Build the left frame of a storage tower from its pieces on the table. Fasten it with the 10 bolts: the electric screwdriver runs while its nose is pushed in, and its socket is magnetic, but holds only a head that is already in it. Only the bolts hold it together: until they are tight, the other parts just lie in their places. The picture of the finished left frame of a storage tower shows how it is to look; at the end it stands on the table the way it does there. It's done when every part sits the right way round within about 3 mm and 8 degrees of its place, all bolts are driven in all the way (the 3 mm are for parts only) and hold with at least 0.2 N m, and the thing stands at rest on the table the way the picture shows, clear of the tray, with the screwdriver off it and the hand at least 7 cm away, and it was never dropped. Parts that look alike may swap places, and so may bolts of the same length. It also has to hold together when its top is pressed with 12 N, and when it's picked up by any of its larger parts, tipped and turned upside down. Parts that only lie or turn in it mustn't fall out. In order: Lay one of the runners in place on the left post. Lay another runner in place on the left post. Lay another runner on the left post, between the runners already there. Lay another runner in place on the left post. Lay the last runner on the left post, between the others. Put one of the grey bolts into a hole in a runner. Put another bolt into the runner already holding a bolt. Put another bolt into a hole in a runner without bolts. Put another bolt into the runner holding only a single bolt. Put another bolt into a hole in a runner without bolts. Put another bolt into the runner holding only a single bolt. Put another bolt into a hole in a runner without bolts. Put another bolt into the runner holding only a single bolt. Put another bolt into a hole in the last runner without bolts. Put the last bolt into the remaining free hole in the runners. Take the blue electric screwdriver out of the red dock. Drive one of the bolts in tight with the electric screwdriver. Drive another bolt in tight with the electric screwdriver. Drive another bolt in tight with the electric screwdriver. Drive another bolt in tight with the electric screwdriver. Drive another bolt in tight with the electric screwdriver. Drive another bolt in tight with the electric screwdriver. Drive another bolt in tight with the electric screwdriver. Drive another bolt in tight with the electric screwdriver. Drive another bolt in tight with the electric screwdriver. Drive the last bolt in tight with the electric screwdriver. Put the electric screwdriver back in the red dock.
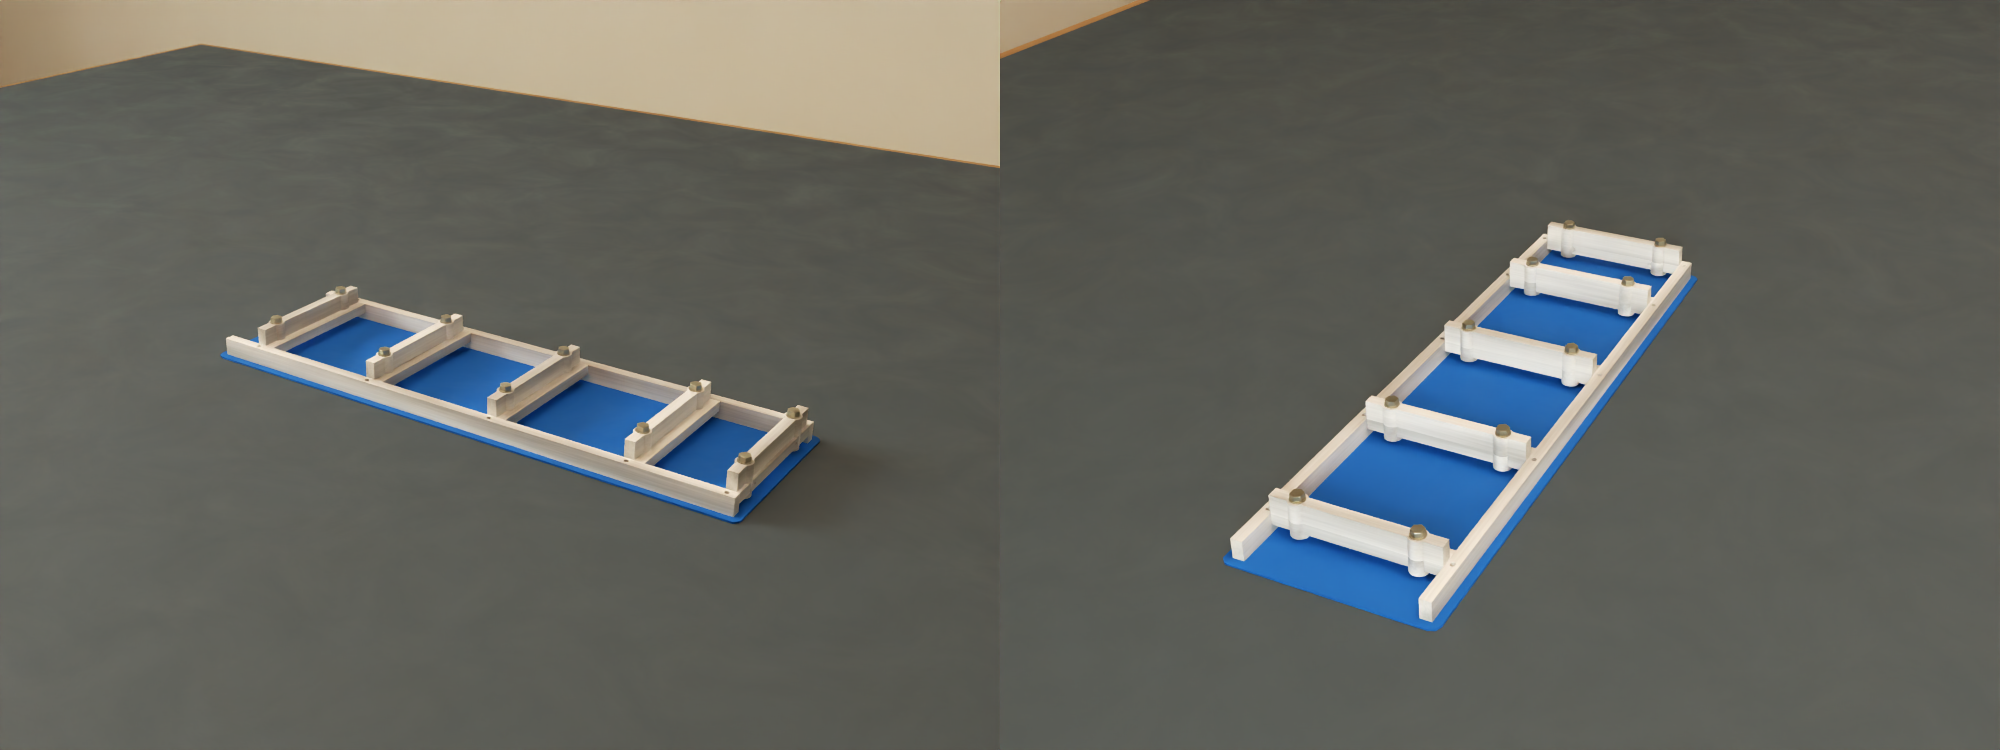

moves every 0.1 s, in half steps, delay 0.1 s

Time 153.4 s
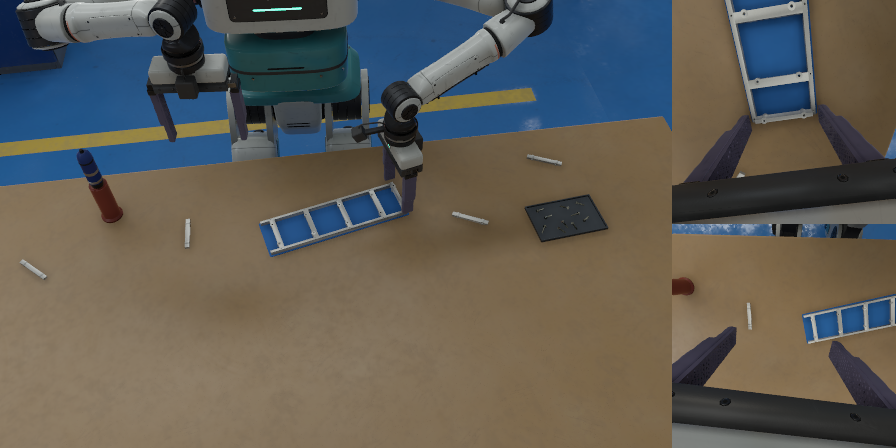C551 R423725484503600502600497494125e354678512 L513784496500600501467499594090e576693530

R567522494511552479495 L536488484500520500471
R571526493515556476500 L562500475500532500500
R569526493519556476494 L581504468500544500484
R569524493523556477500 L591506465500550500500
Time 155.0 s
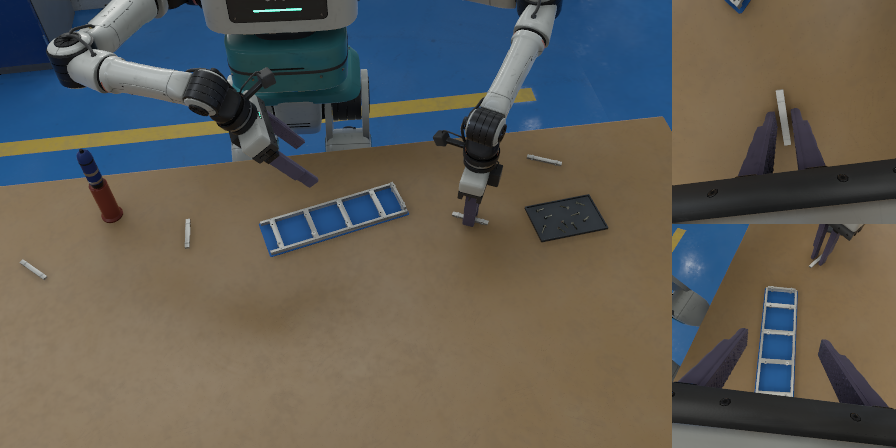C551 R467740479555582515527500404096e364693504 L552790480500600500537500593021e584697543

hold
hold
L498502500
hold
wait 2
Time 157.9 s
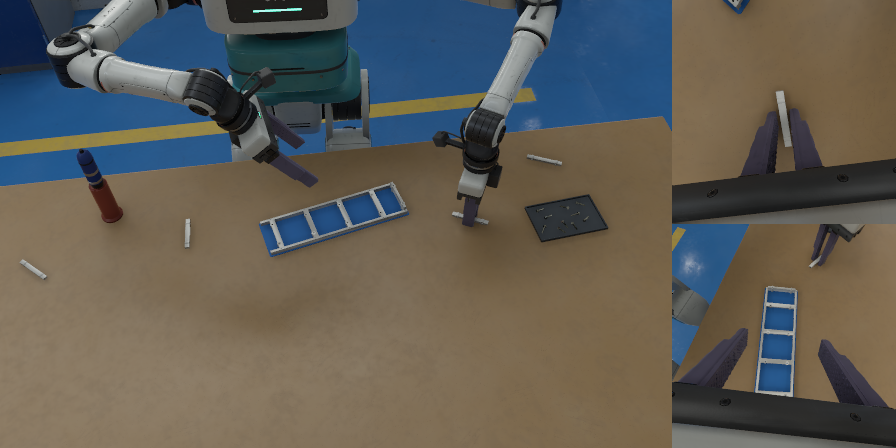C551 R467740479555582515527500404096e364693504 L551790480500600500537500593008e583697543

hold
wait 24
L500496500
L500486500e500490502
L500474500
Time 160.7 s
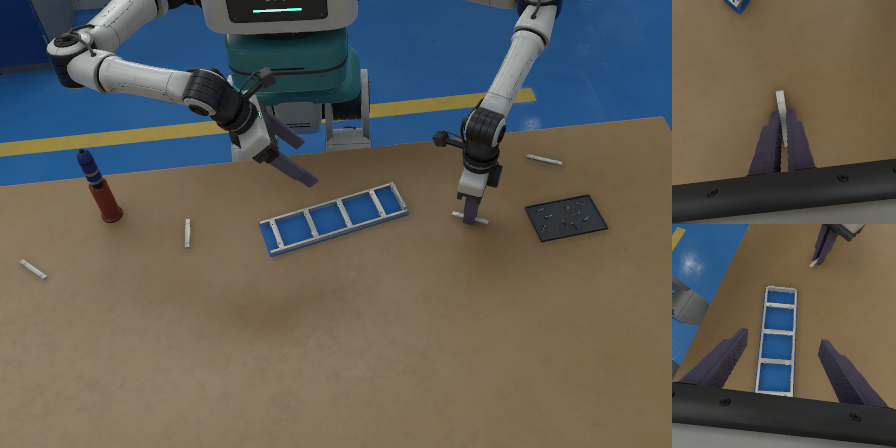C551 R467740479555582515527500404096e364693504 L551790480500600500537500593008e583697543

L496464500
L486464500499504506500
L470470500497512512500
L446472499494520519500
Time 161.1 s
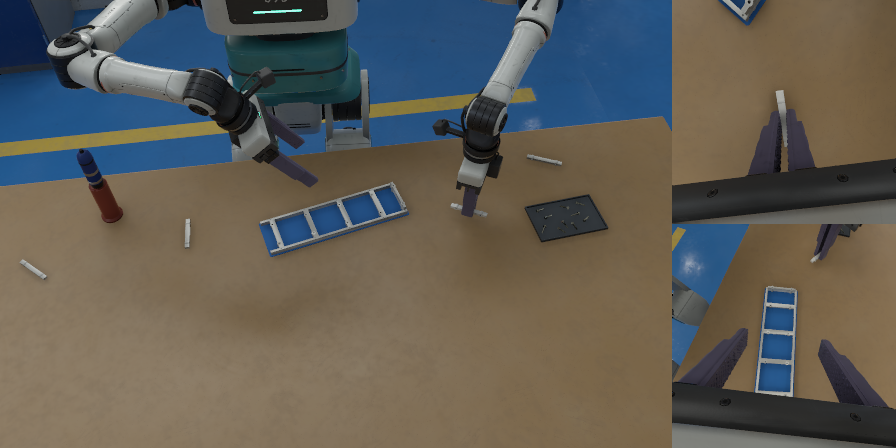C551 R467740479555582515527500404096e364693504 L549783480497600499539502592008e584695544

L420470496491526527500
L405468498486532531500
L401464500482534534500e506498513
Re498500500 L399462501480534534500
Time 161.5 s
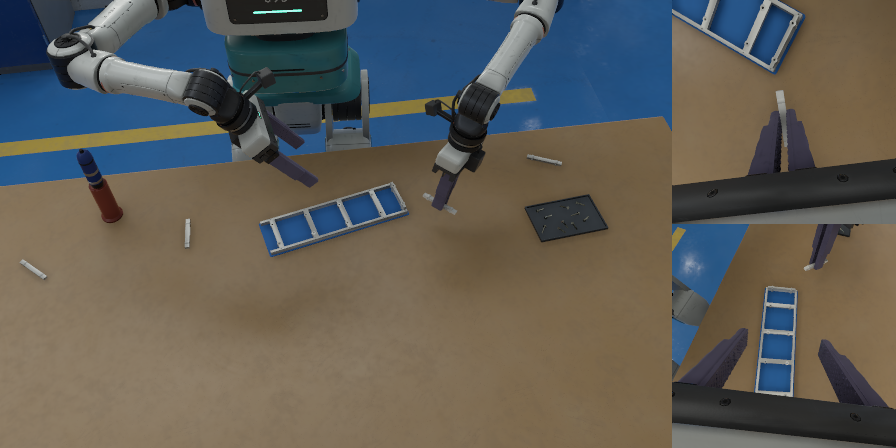C551 R467740479555582515527500404096e364693504 L531776480477597493556519580008e585695547

L397464503478532533500
L397466503476532533500
L399460499474532533500
L397460499470530532500e500504498
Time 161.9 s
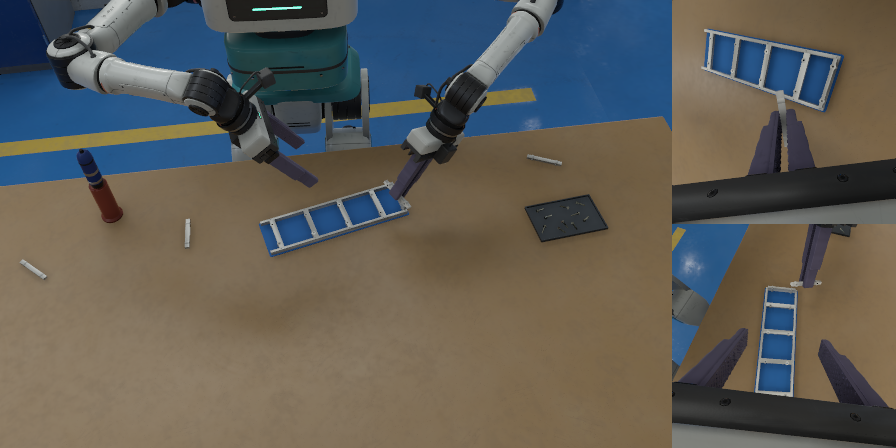C551 R467740479555582515527500404096e364693504 L508768481451586487566547559008e586696549

L397458501468528532500
R500502500 L403460502468524528500
R502506500 L411464503470520527500
R508512501 L425470503475518523500
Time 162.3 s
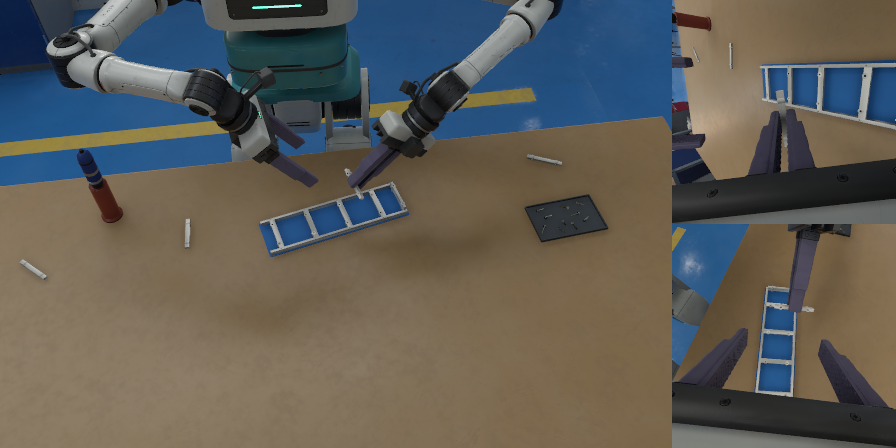C551 R467740479555582515527500404096e364693504 L487759481430569481562572532008e586698547

R516522504 L445476501478514517500
R523532507 L466484500484508512500
R525538509 L484494500
R525538509500502498500 L494500501
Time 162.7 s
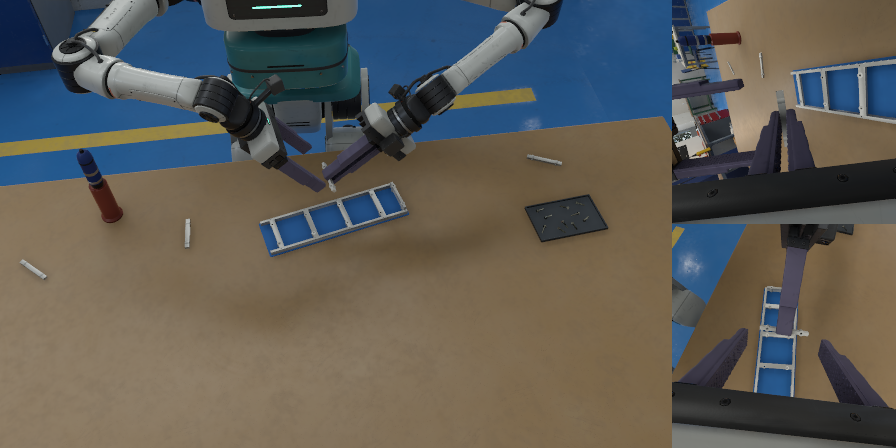C551 R472747480555582515527500404096e367696503 L476755482421557478555582516008e584701545

R523536507 L498502500
R518530504 L500502500
R514520504
R508512503
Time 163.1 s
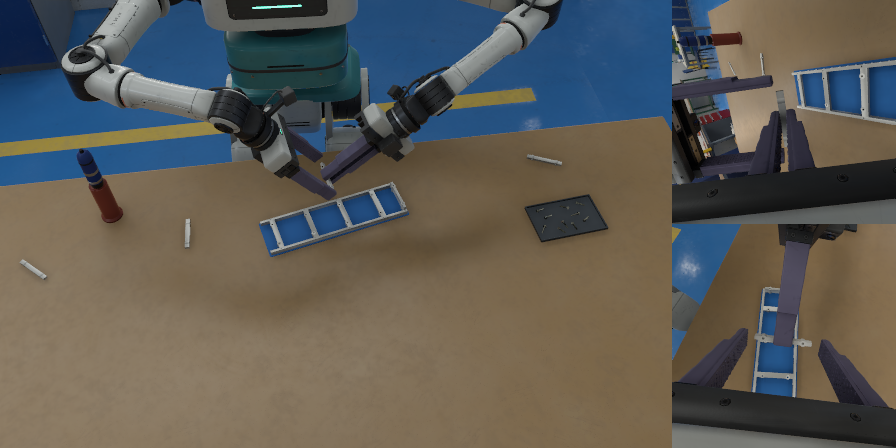C551 R476753481556582515526500403096e369699502 L475755482421557478555582516008e584701544

R504506502
R502502500
hold
hold
hold
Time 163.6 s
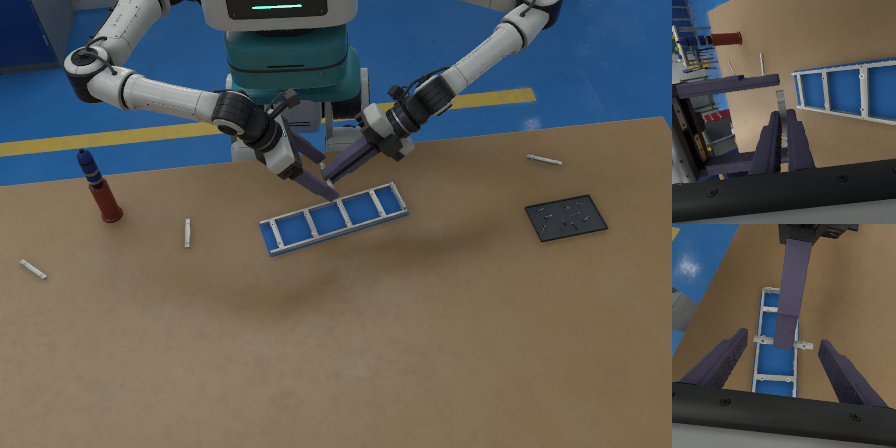C551 R477755482556582515526500403096e370699502 L475755482421557478555582516008e584701545

R500500500
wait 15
R500500500500500500477
hold
hold
hold
hold
hold
hold
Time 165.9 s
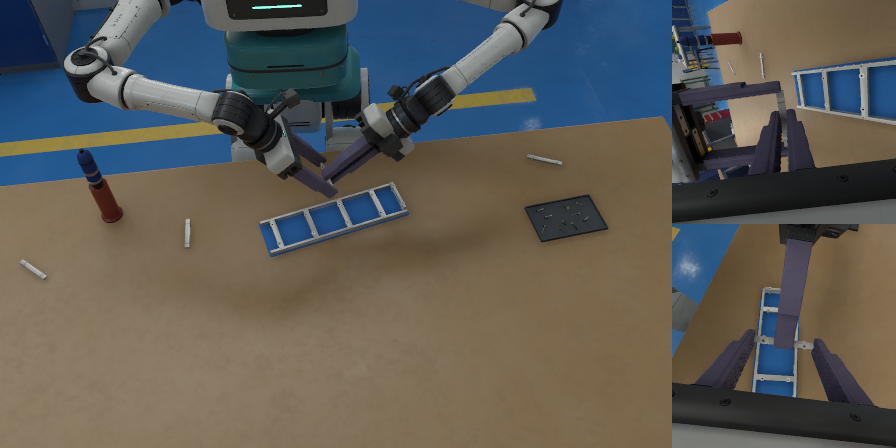C551 R477755482556582515526500403077e370699502 L476755482421557478555582516008e584701545

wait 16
L500500500500500500516
hold
hold
hold
hold
hold
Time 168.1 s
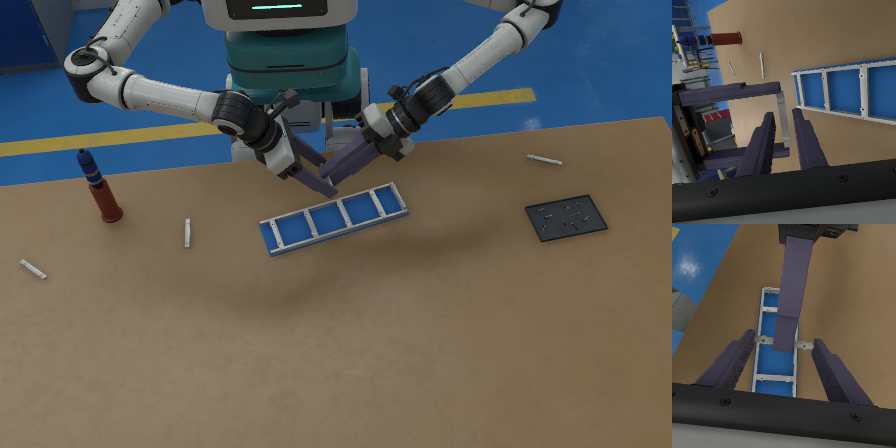C551 R477755482556582515526500403077e370699502 L475755482421557478555582516024e584701545

L506496503
L519488506
L539472511
L560456518
R500502500500500502500 L562454520
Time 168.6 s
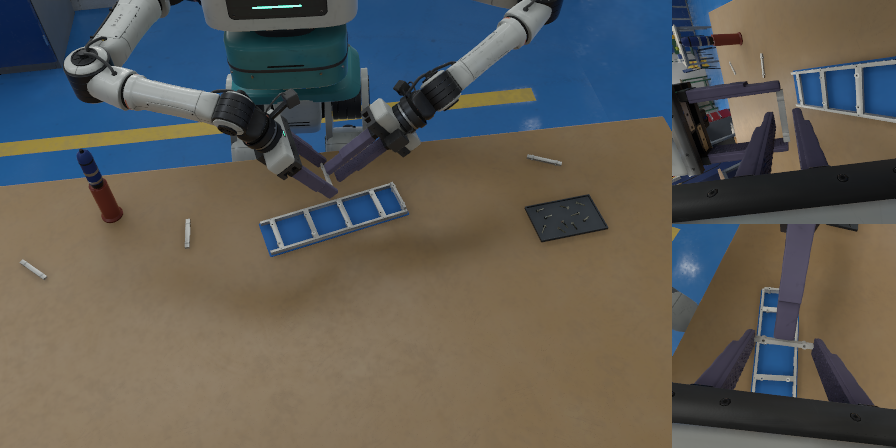C551 R477755482556582515526500403077e370699502 L482750483421557478555582516024e588699553

R494504497500500504500 L543466513
R483514494497498510500 L521482507
R463530489494498519500 L508492501
R445546485490498529500 L504498499
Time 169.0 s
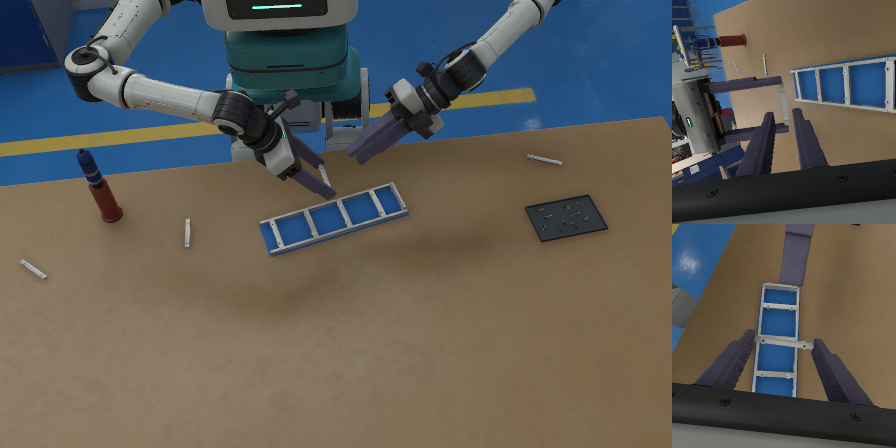C551 R475756481553584515527500404077e371699502 L490744486421557478555582516024e589698559

R428558481487496539500
R420566476486496545500 L500502500
R423570472486496545500
R431564475487496541500
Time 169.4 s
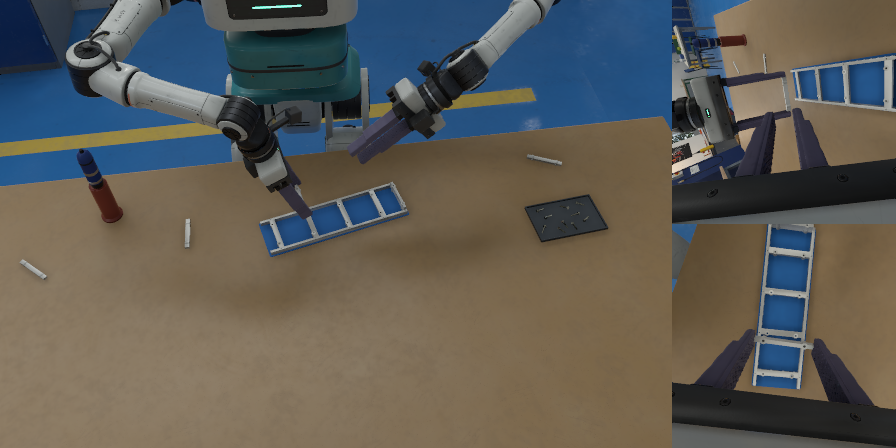C551 R460768477528596508529500404077e373695501 L490744486421557478555582516024e589698559

R442554481490496533500
R459544487491498523500
R479536493494498513500
R490528497
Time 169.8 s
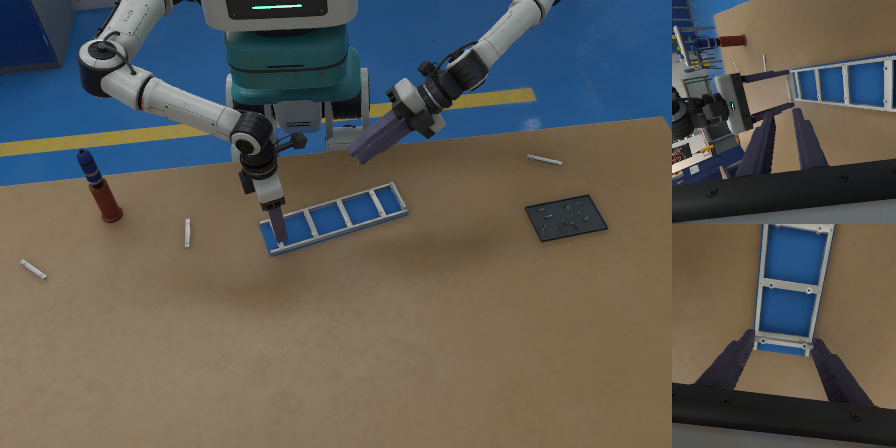C551 R447782473502600501532500405077e378695500 L490744486421557478555582516024e589698559

R498522500
R500516502
R500510502
hold
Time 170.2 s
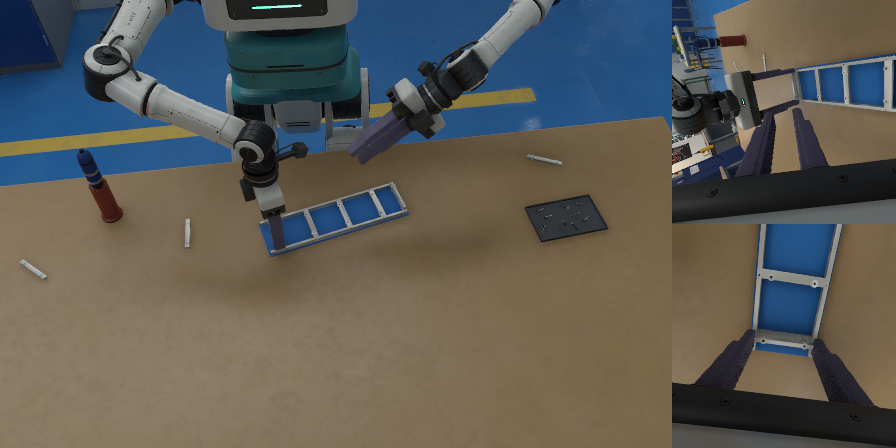C551 R446786473501600500532500405077e379697500 L490744486421557478555582516024e589698559

R502504500
hold
hold
R500502500
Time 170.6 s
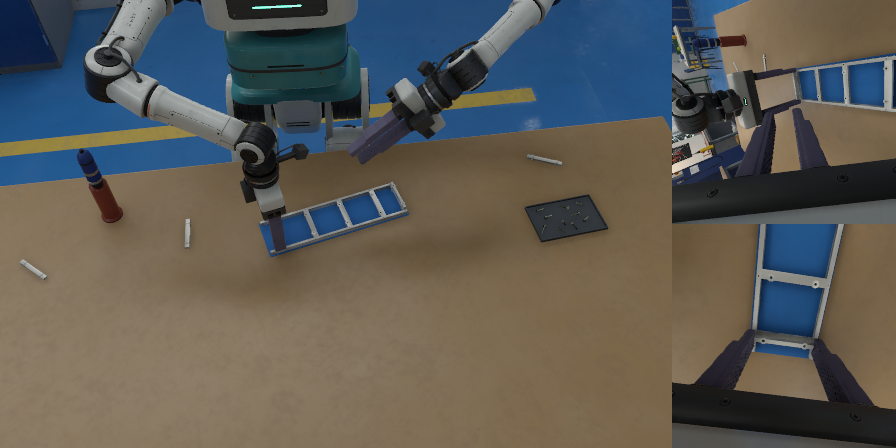C551 R446787473501600500532500405077e379698500 L490744486421557478555582516024e589698559

hold
hold
R500502500
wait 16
R500502500500500500514
R500502500500500500513
hold
hold
hold
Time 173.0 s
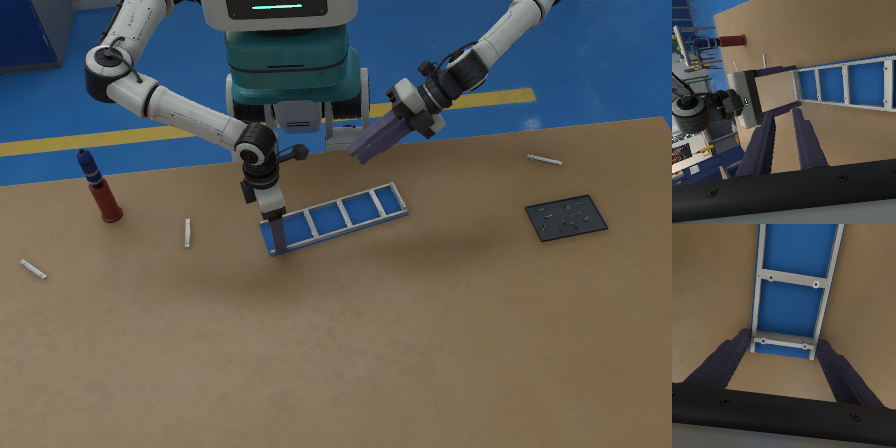C551 R446787473501600500532500405090e379698500 L490744486421557478555582516024e589698559

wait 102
R500498500
R500492500
R502482498
R500472500
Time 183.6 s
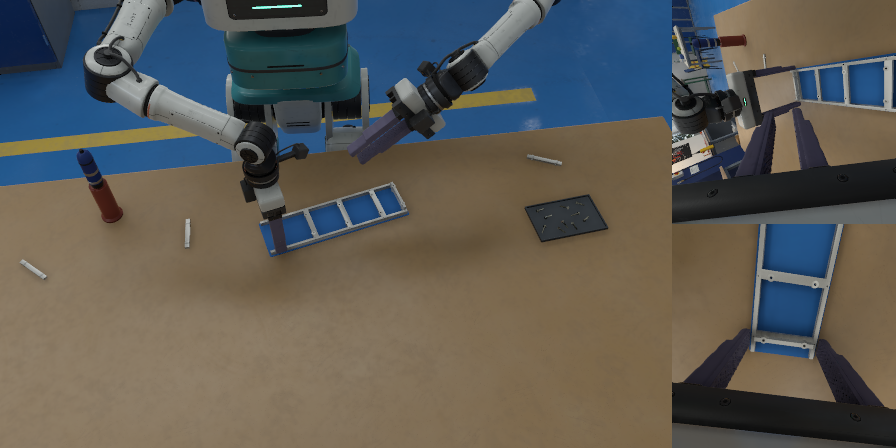C551 R447785473501600500532500405090e379697500 L490744486421557478555582516024e589698559

R496468501500496502495
R482476502500486502500
R468488502502474500482
R450498500502460500500e456490511 L494500501502500500500
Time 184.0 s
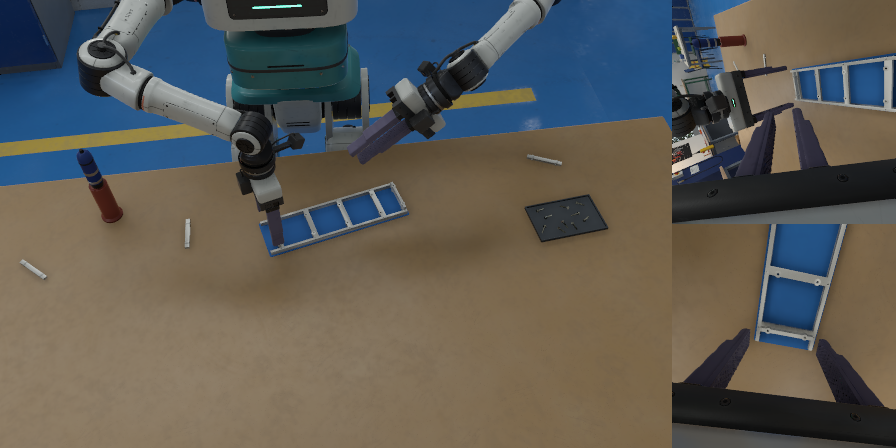C551 R443780473500600500542500409074e375694501 L490744486421557478555582516024e589698559

R436504500500448500486 L486500498510496499510
R425504501500440500500 L468498494523492497500
R419504502500436500487 L449496490537486497523
R417504504500434500500 L429494487549478494500
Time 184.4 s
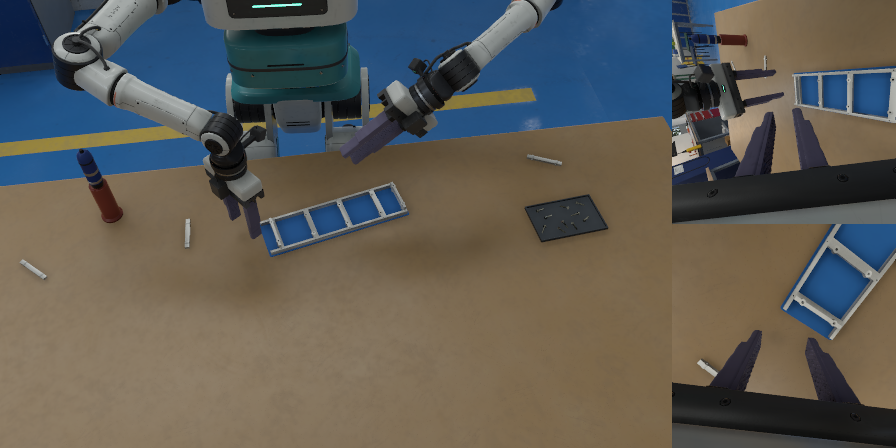C551 R429781473501600500573500431050e365693504 L485744485423561482555578528024e588698555

R417508506500434502488 L415492487556474491536e449470389
R417508506500434502500 L407492486558472489500
R417506506500436500487 L405494488558468487513e419452391
R423506504502440500500 L411496489557466483500
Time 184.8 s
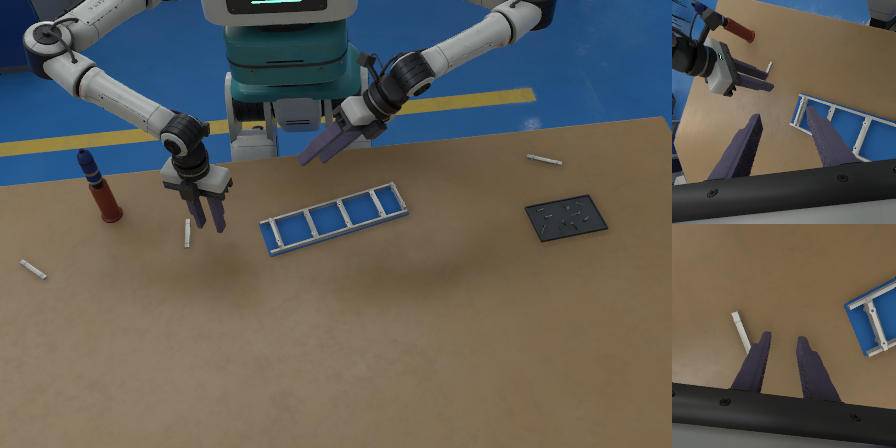C551 R411782475501600500597499475025e351692511 L466742483430571496551553568070e577692532

R433504504500450502500 L415490487553466482512
R455510502500466502500 L420492492549468482500
R475520503500478502500 L430496495540470483511
R490526503 L444496493532476486500
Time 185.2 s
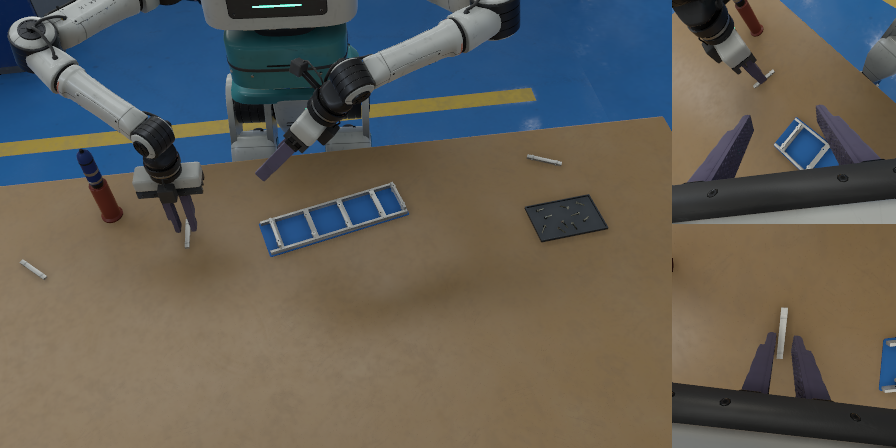C551 R398784476501600500600499508022e341694519 L448741481441580510536515592095e555683513

R500526504500498500503 L463496493521482491500
R502520502 L480498496511490495500
R502512500 L494500497
R502506500
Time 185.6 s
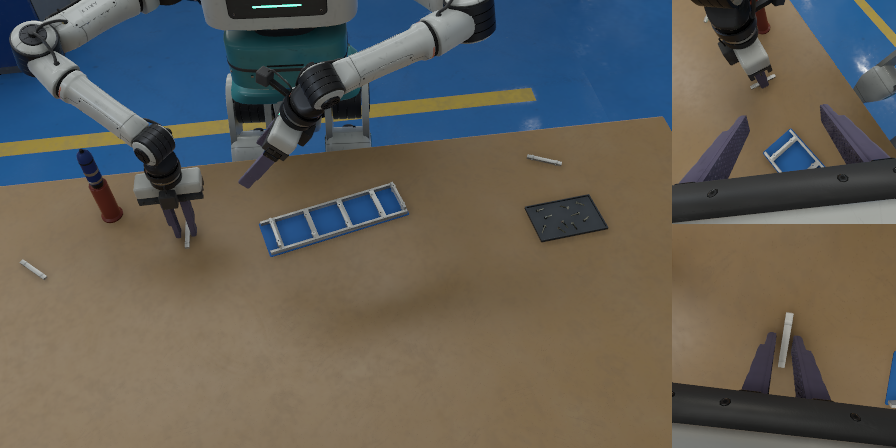C551 R398789476500600500599500510025e341696519 L441740480445582515525499597096e543679507

R502504500500500500495 L500502498
R502504502
hold
R500500500500500500505
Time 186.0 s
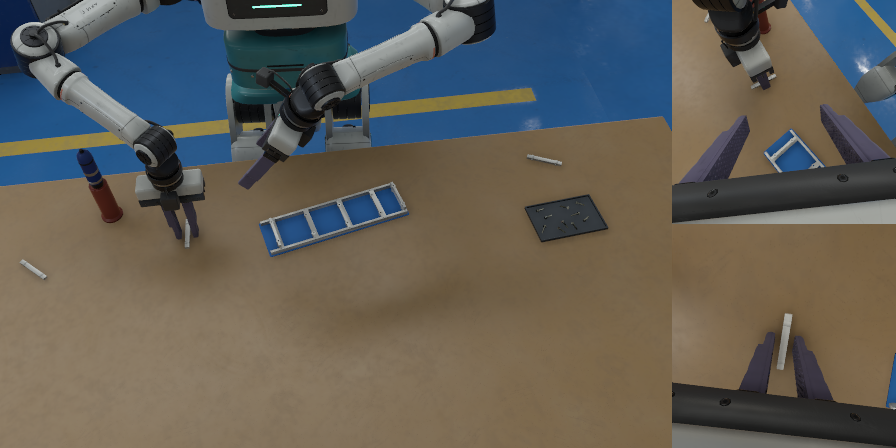C551 R398790476500600500599500510020e341697518 L441741479445582515525500597096e543680507

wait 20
R500500500500500500480
hold
hold
hold
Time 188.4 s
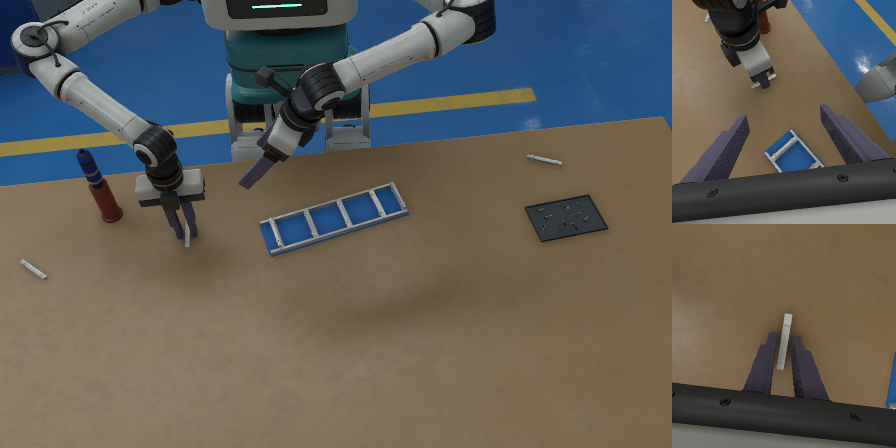C551 R398790476500600500599500510019e341697518 L441741479445582515526500597096e543680507

hold
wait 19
R500496500
R500488500
R502478500
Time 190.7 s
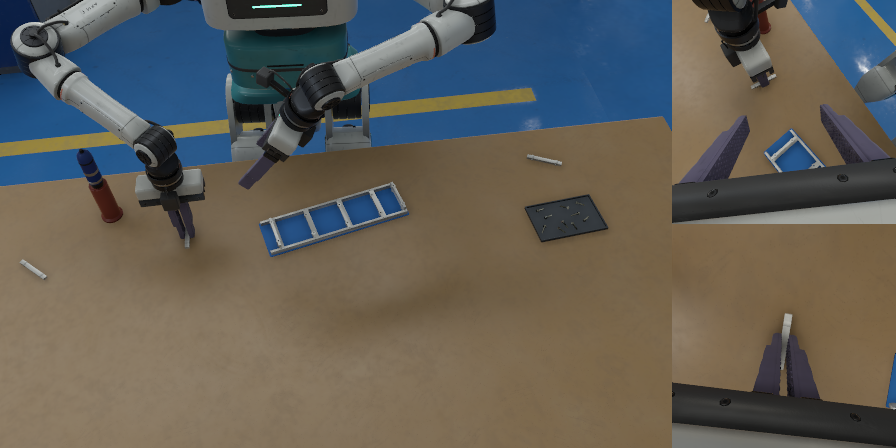C551 R398790476500600500599500510008e341697518 L441741479445582515526500597096e543680507

R504466500
R510458501499504494500e491478509
R524458501496508481500
R544458505494512465500
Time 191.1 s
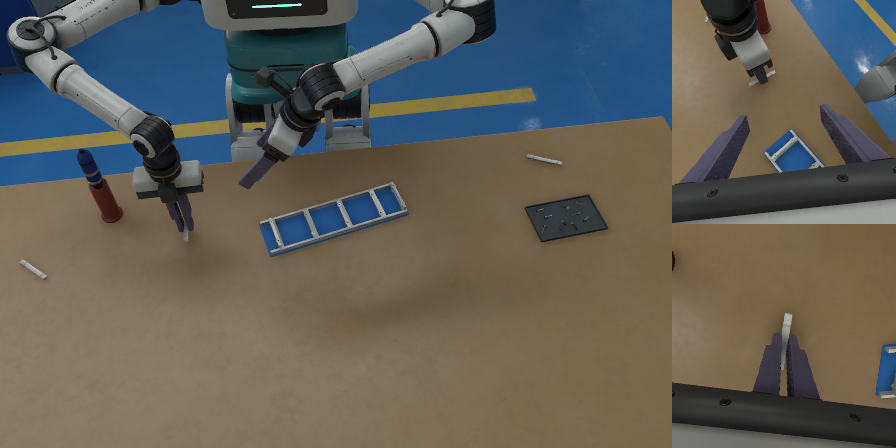C551 R399783476502600499600498509008e340694520 L441741479445582515525500597096e543679507

R562450508492518451500
R573438509491522440500
R577430512494522435500
R577432512496520433500 L498500500
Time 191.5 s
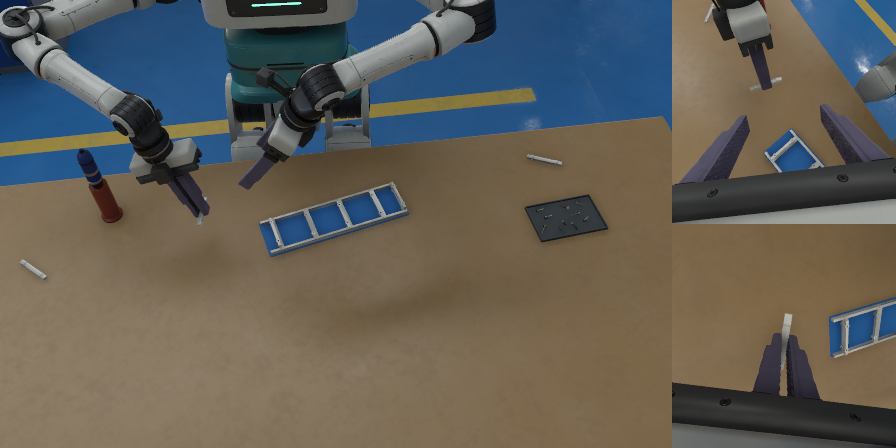C551 R412771478535593491594465498008e330695530 L441741479445582515526500597096e543679507

R573440511498518437500 L498504500
R563450512501514444500 L494510501
R547464510502510454500 L486520502
R530478506500508468500 L477530505
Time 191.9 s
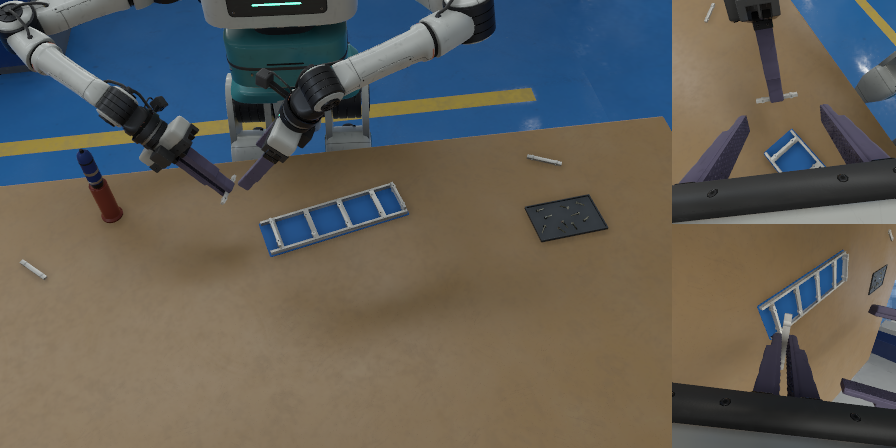C551 R429757480573565481564424486008e323701543 L440742480445582515526500597096e542680506

R514488504 L473536507
R506494503 L473538507
R502496500500500500500 L475536505
L477532505e481508494
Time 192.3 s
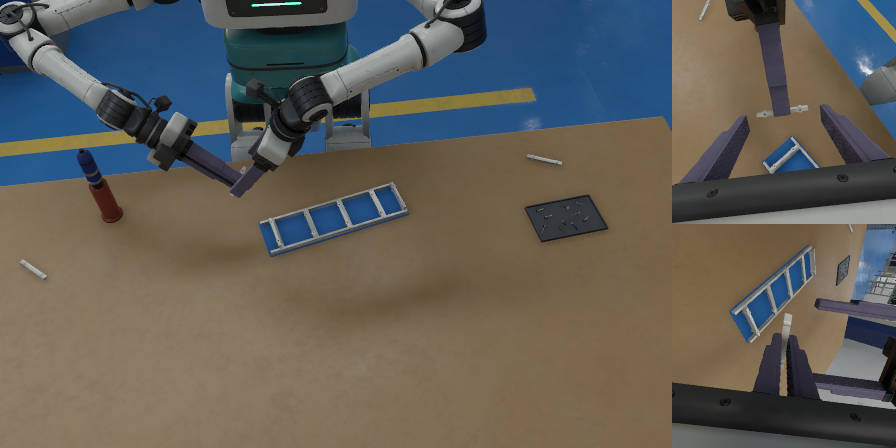C551 R432754481579557479555418485008e323702544 L435749481445582515526500597096e538683504

R502500500e500496498 L484522502
L490512501
L496508501
hold
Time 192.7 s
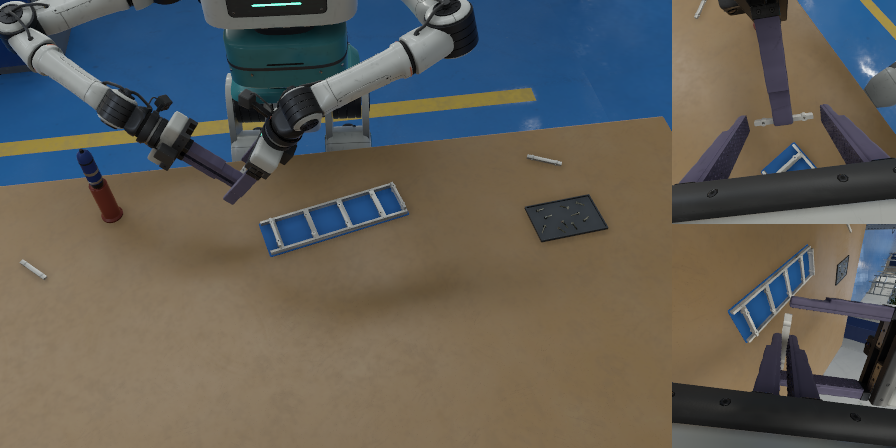C551 R432754481579557479555418485008e323701544 L431754482445582515526500597096e535684503

hold
L500500498
hold
hold
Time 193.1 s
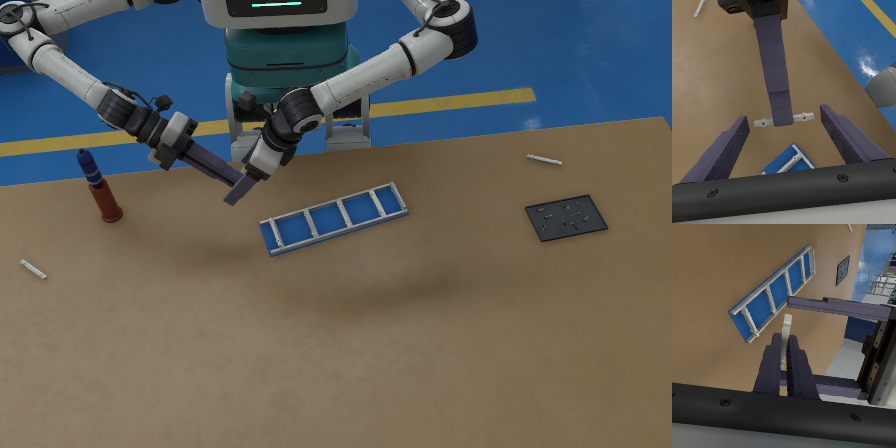C551 R432754481579557479555418485008e323702544 L431755481445582515526500597096e535684503

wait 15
L502500500500500500477
hold
L500500500
hold
hold
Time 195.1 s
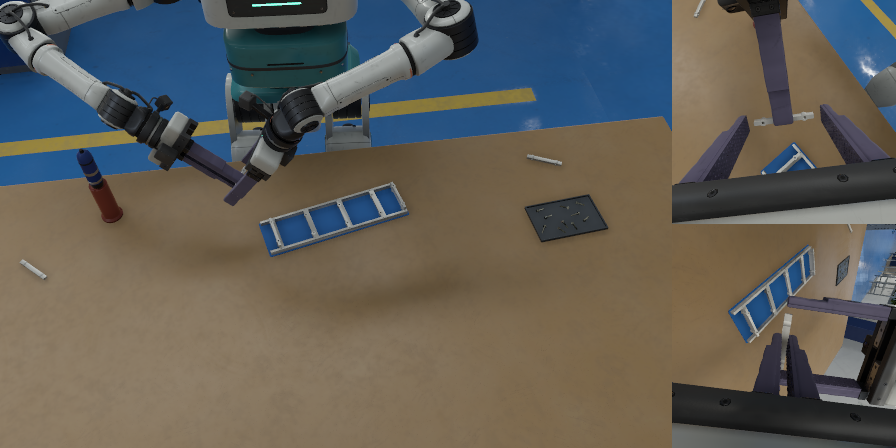C551 R432754481579557479555418485008e323702544 L431755481445582515526500597095e535684503

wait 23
R500500500500500500516
hold
hold
hold
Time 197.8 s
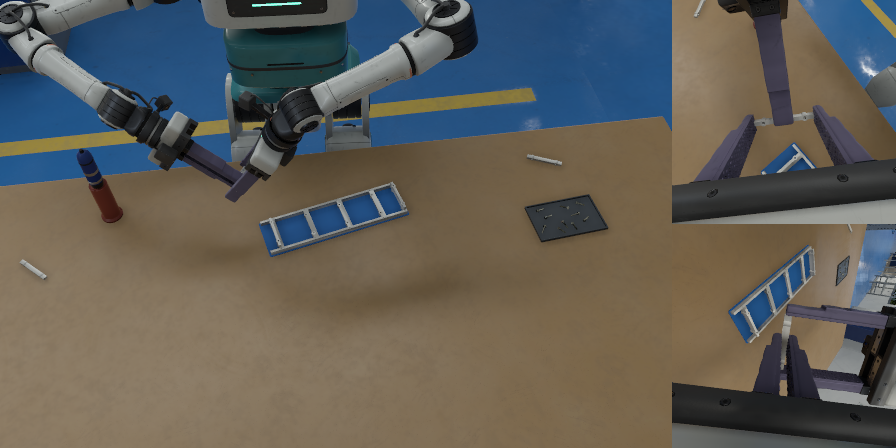C551 R432754481579557479555418485020e323702544 L431755481445582515526500597077e535684503

hold
hold
R492494501
R479486505
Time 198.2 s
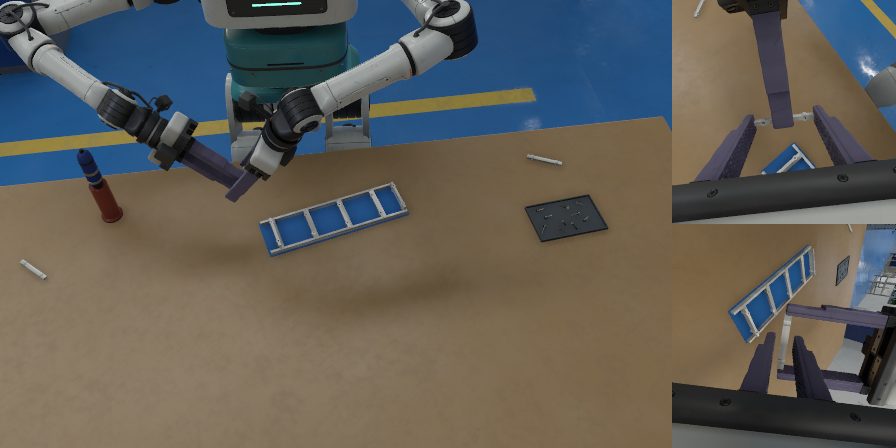C551 R432754481579557479555418485024e323702544 L431755481445582515526500597077e535684503

R460470513
R439452521
R437452518 L504502500500498498500
R458472513 L508504501500496496500
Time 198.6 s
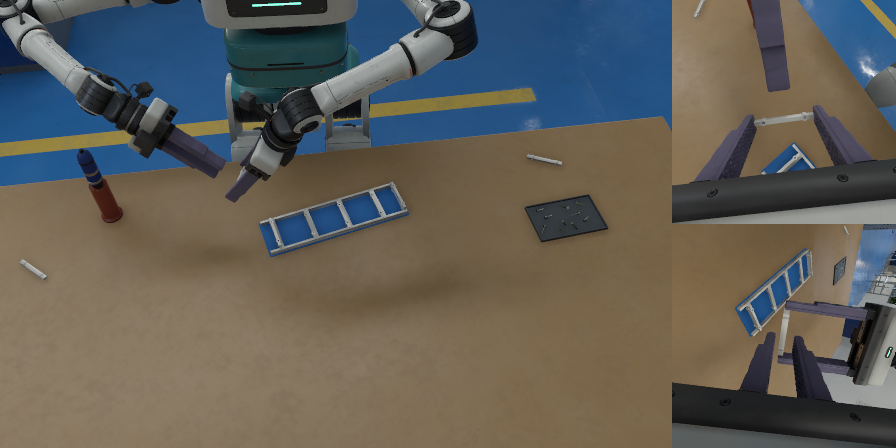C551 R421746484579557478555418485024e319699553 L431755482445582515525500597077e535684503

R481488506 L522516499503492488500
R492496501 L543534497505482476500
L563550496506472465500
L583560494505466456500
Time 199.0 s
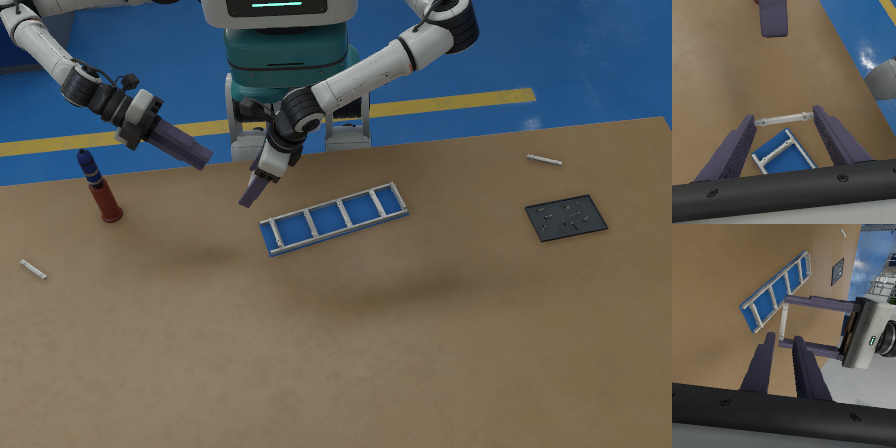C551 R417744485579557479555418485024e317698559 L438760481454588512515495599077e535681503

R500502498 L592564493504462452500
L590566493500458452500e454458500
L577562496498460455500
L565554498497468463500
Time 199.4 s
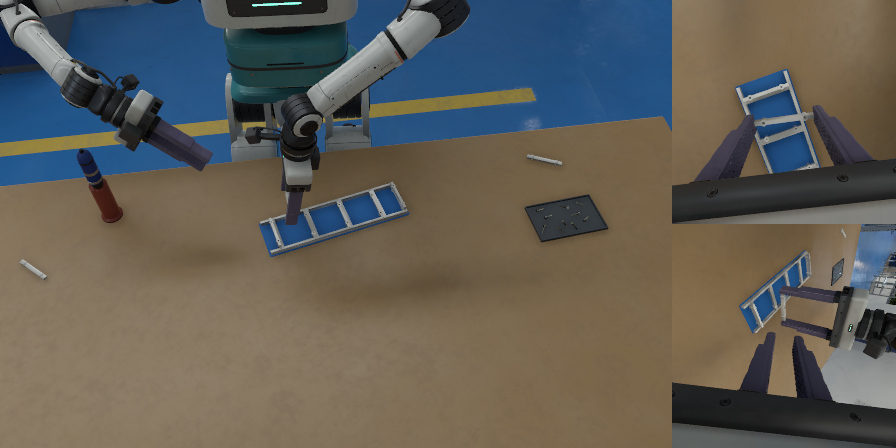C551 R417744485579557479555418485024e317698559 L459776479489599503479495598077e526671504

R500500498 L546548500495478475500e477512493
L524540499498488488500
L510530499499494496500
L500520498
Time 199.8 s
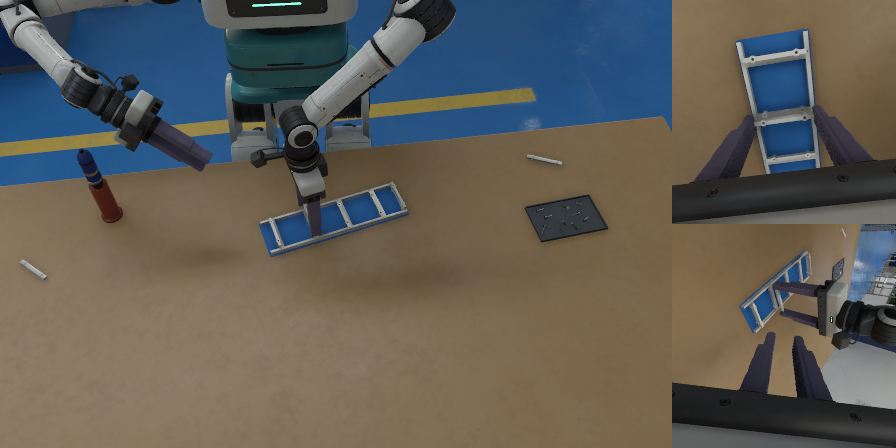C551 R417744485579557479555418485024e317698558 L466784479500600501467500595077e523674503

L498516502
L498510500
hold
L498502500
